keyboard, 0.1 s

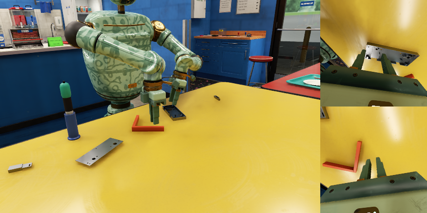R -31 336 765, 0 100 0, 44 0 -90, 16. L 54 368 1068, -26 96 -7, 27 0 -96, 45. Base. Camera 411, -1 35 94, 100 3 0

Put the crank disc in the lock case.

L> r1 w1 j1 z3
